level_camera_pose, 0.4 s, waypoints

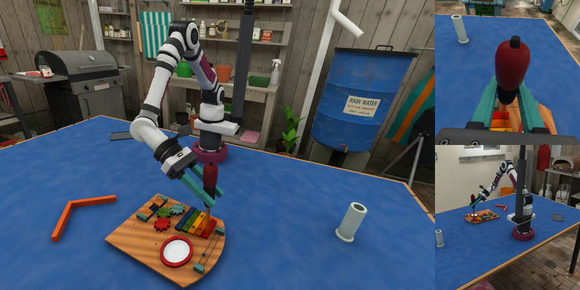R 15 327 367, 76 51 -41, -47 0 -88, 29. Camera 485, 3 46 89, 100 -7 0
R504582342576551459453500412029

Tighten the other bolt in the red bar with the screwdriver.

R504582342575552459453500412019
